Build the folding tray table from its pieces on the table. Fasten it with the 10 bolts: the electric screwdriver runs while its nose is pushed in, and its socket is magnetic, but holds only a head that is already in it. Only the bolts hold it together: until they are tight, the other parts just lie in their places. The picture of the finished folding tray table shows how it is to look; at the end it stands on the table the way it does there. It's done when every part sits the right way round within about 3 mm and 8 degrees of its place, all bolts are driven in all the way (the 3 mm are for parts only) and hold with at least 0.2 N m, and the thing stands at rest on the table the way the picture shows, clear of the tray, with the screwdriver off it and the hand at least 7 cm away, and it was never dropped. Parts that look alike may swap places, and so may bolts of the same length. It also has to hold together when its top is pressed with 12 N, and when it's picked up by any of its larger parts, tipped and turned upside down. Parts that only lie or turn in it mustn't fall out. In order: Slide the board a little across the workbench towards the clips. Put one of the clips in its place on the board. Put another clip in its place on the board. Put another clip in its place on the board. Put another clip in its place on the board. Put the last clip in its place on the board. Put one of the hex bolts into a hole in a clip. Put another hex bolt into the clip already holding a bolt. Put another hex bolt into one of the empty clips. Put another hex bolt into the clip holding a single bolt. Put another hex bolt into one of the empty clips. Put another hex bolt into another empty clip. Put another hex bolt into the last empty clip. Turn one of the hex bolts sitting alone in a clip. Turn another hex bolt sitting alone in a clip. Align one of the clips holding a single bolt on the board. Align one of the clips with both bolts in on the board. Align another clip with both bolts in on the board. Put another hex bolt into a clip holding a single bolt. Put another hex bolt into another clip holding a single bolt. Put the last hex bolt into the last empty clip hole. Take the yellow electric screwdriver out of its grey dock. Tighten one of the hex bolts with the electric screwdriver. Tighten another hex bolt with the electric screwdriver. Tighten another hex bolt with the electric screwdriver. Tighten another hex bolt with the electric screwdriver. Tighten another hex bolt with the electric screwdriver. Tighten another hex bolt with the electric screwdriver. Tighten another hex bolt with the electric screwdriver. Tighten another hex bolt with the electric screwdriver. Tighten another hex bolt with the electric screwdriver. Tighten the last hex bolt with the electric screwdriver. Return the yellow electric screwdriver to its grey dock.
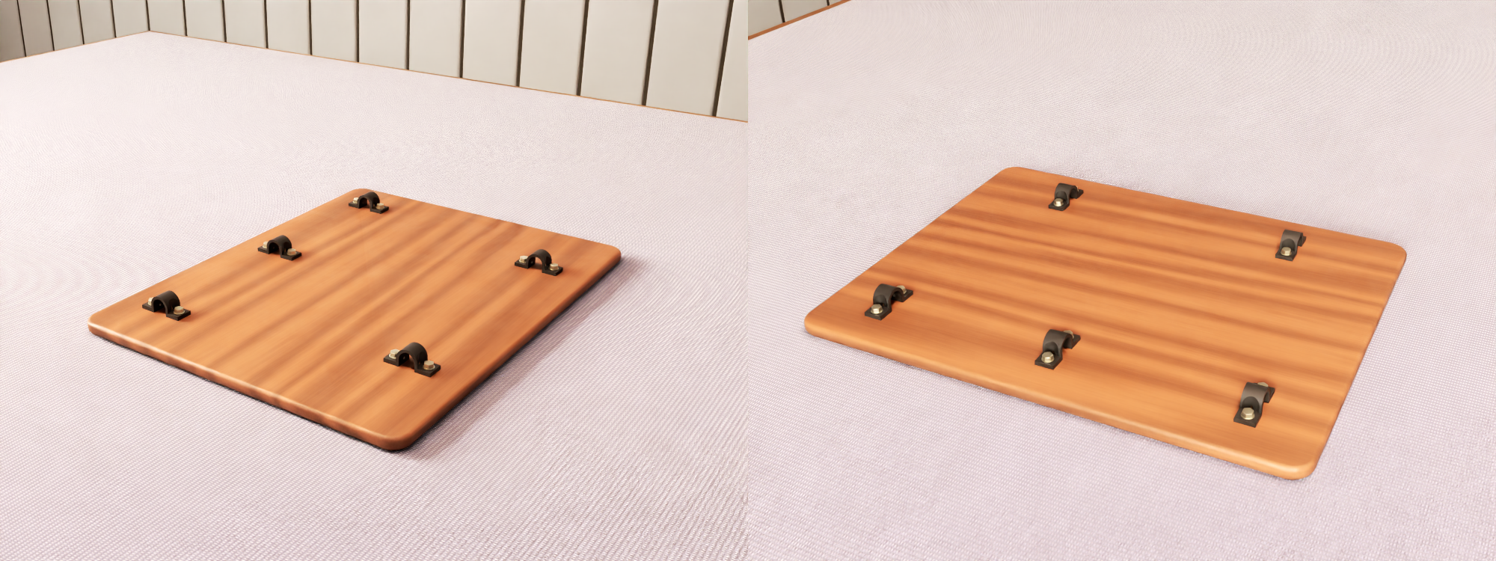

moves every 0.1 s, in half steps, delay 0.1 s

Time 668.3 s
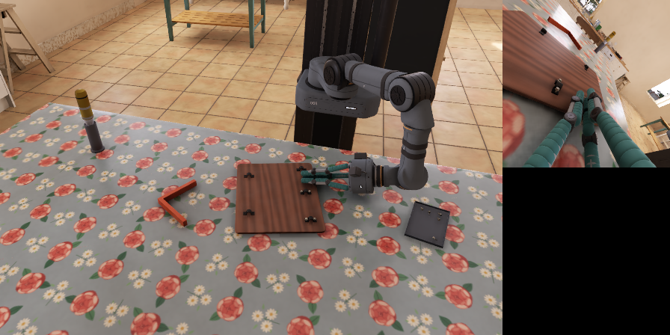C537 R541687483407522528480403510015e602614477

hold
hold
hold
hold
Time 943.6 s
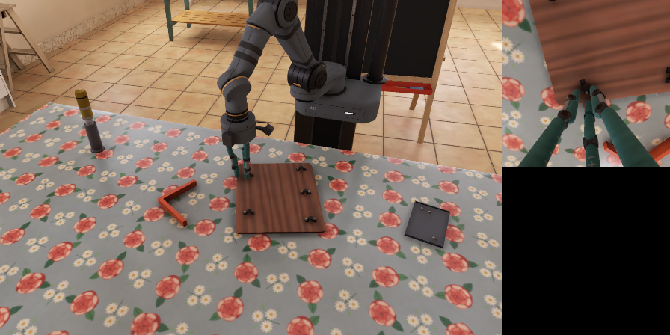C537 R494687489503600500562498422025e521571520

hold
hold
hold
hold
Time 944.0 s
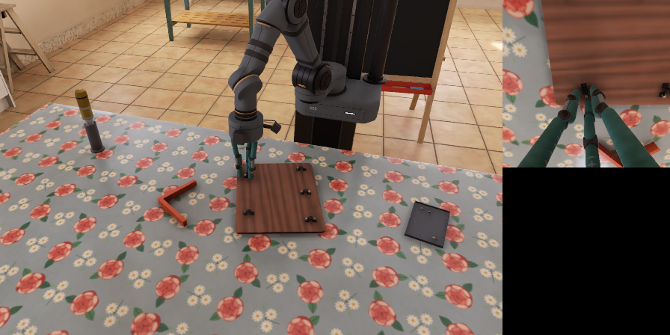C537 R495687489499600499568499427025e524570520

hold
hold
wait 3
R500500500500500500486
hold
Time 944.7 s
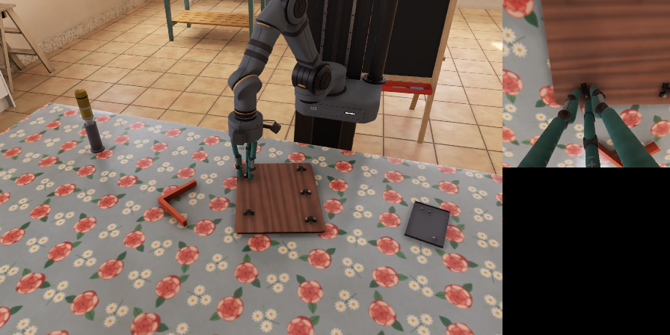C537 R495687489499600499568500427024e523570520

hold
hold
hold
hold
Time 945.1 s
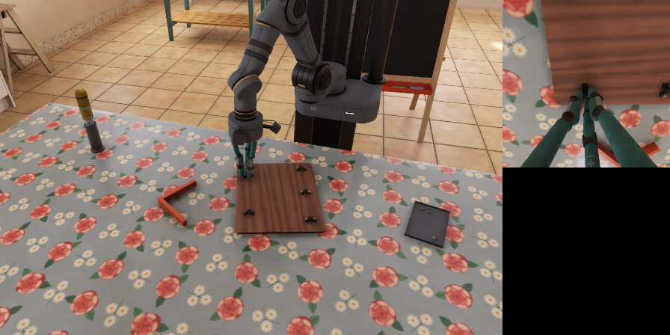C537 R495687489499600499568500427014e523570520

R500500500500500500495
hold
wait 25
R500498500501506498500
R500496500503522499500
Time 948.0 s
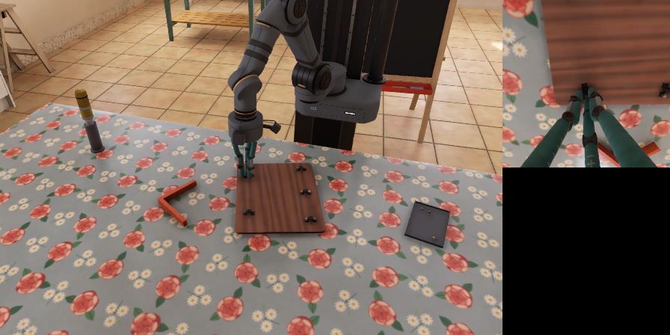C537 R495687489500600499567499426014e523570520

R500494500503530497500
R501494498503522499500
hold
hold
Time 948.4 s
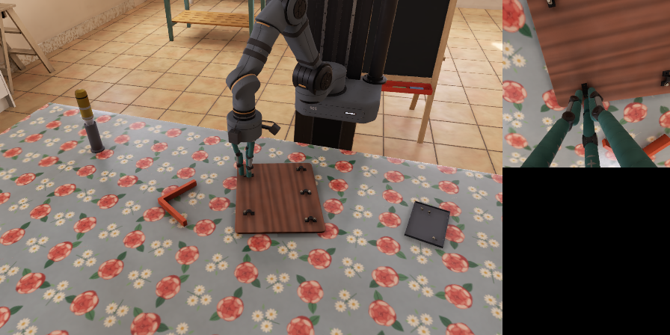C537 R495686489501600501555500416014e524571519

hold
hold
hold
hold
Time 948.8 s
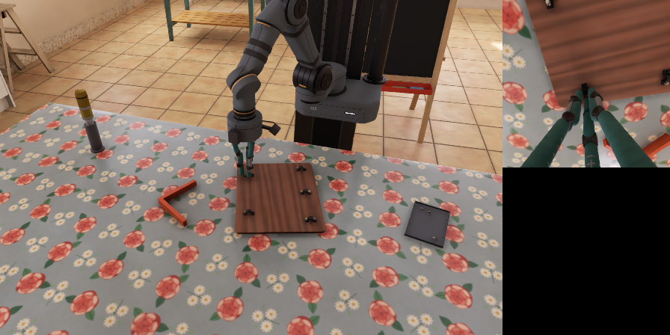C537 R495686489501600501555500416014e524571519

hold
hold
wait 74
R498500499499502502500
hold
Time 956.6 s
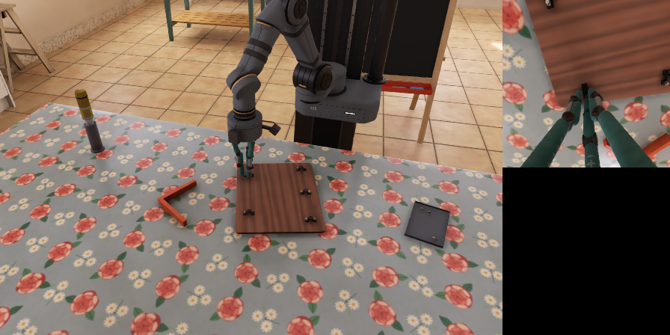C537 R495686489500600501555500416014e524571519

R500500500499502502500
hold
hold
hold
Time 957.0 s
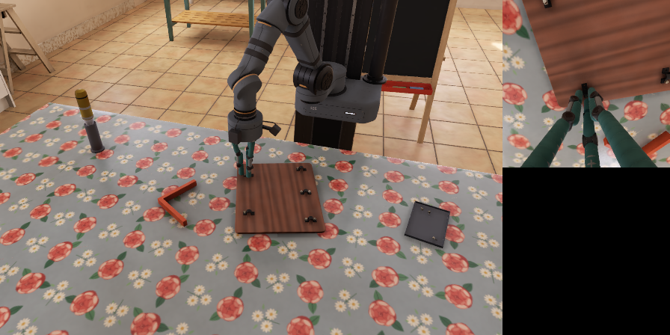C537 R495686489499600500554500416014e524570519

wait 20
R500502500
R500508500
R500510500e502510501
R500506500
hold
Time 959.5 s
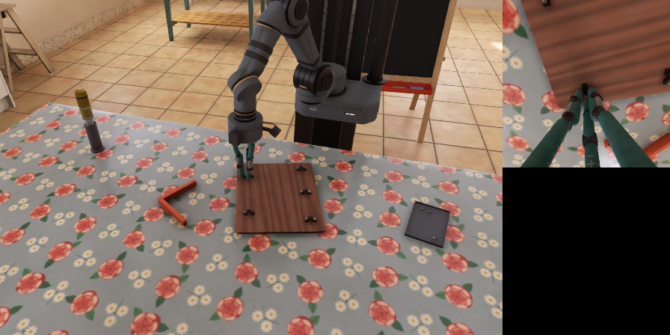C537 R495687489499600500554500416014e524572519

hold
hold
hold
hold
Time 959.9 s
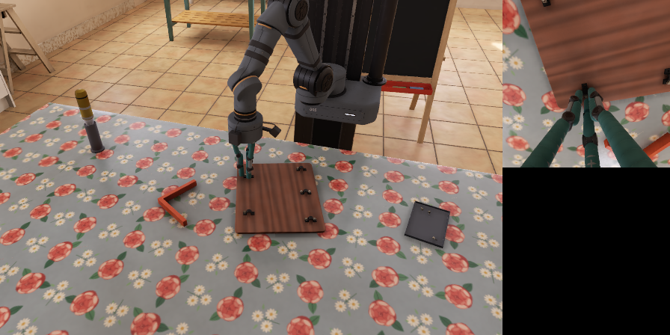C537 R495687489499600500553500416014e524572519

hold
hold
hold
hold
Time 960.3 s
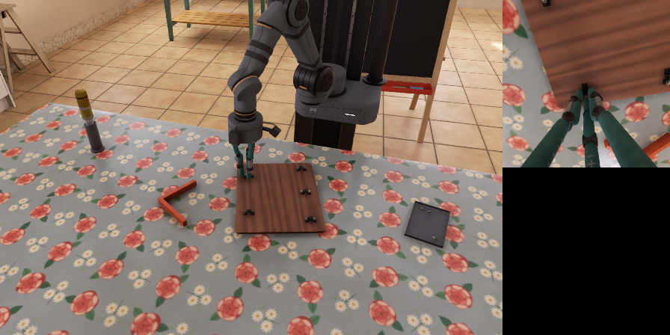C537 R495687489499600500553500416014e524572519

R500502500500500500515
R500502500500500500510
hold
hold
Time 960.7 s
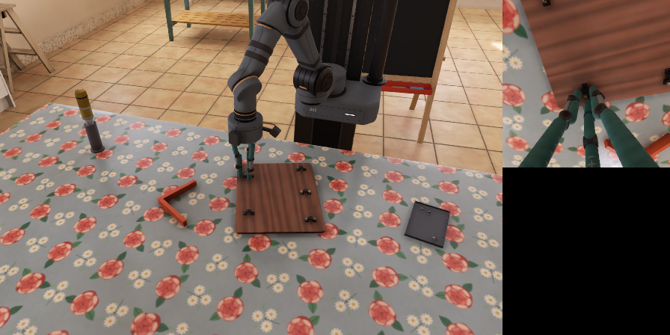C537 R495687489499600500554500416024e524572519

hold
hold
hold
hold
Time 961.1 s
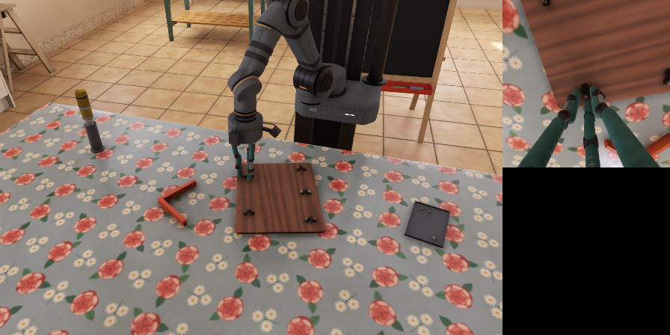C537 R495687489499600500553500416024e524572519

hold
hold
hold
hold
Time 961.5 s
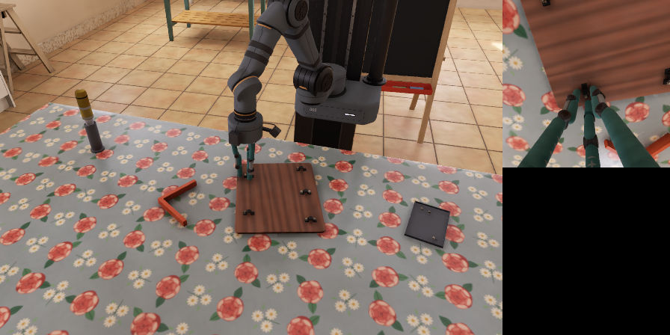C537 R495687489499600500554500416024e524572519

hold
hold
hold
hold
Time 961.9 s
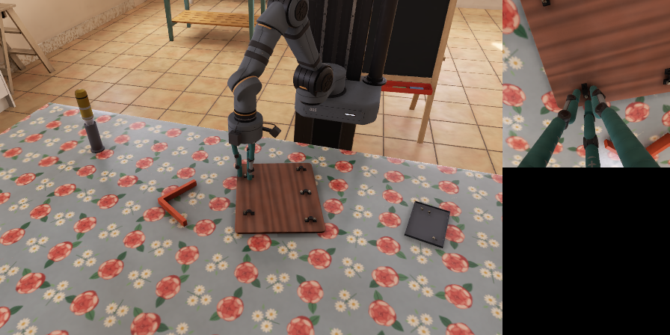C537 R495687489499600500554500416024e524572519

hold
hold
hold
hold
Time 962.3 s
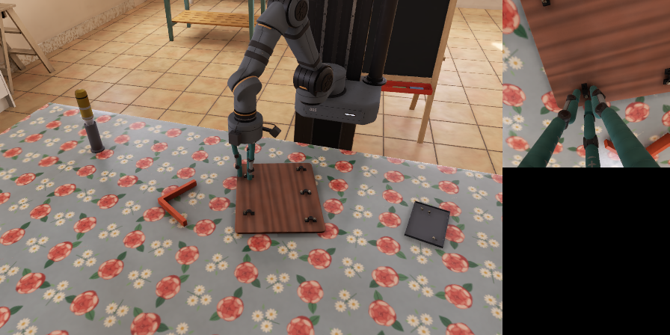C537 R495687489499600500553500416024e524572519

hold
hold
hold
hold
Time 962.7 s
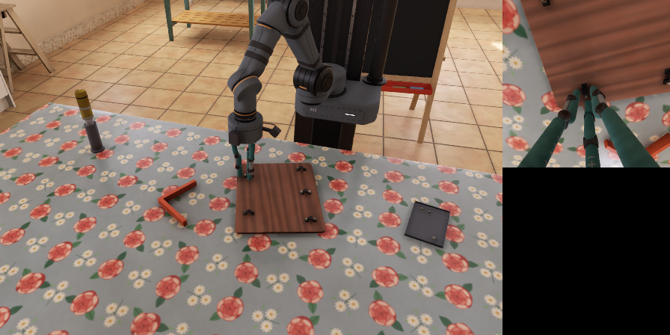C537 R495687489499600500553500416024e524572519

hold
hold
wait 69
R500496500
R500484500
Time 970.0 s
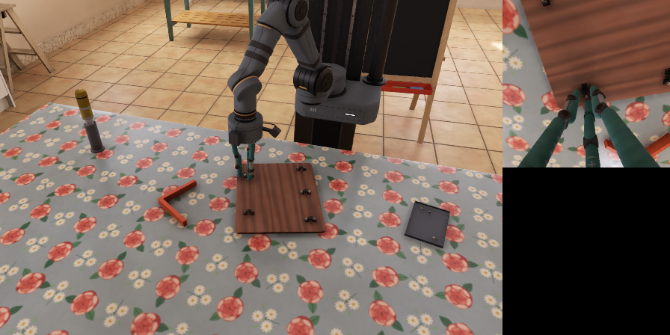C537 R495687489499600500553500415024e524572519

R509474497
R532468485
R558472474
R577486468500502500500
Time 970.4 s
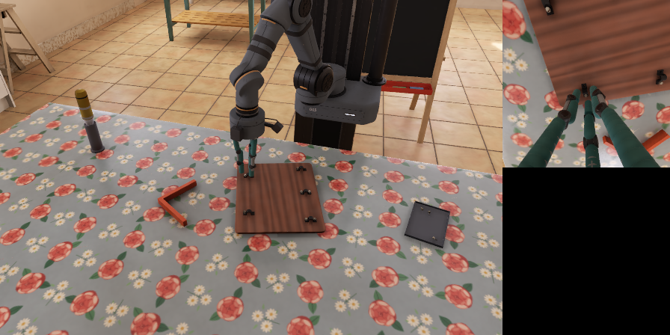C537 R501681486499600500554500416024e531569521

R584496466
R585500464
R586502460501502498500
R587502458
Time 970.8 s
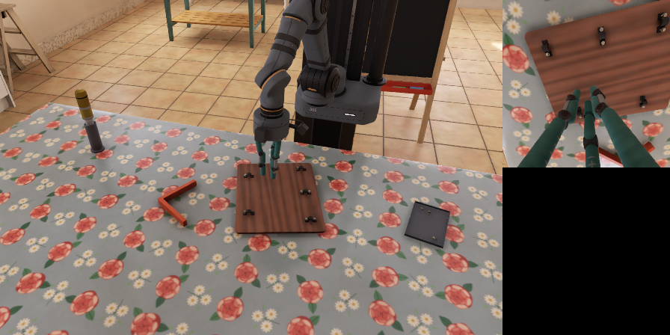C537 R517680480499600500552500415024e543568517

R581502456500502500500
R567500460500502500500
R552500468
R536502480
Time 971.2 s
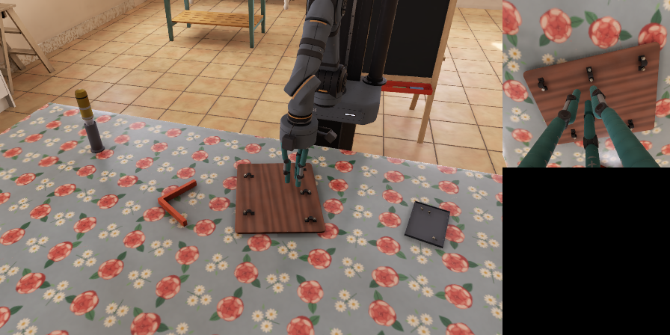C537 R534680471499600500551501414024e551569512

R523502488
hold
hold
hold
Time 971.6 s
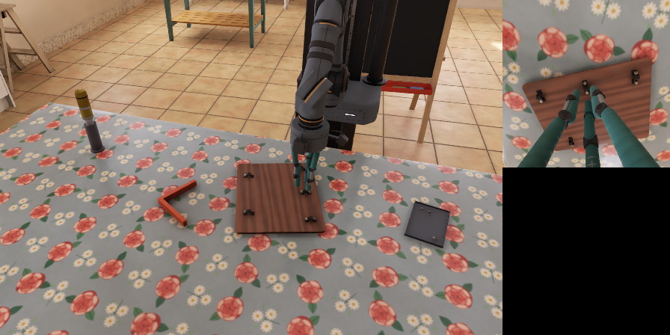C537 R538681469499600500551501414024e553569511

hold
hold
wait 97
R500506500
R501520498
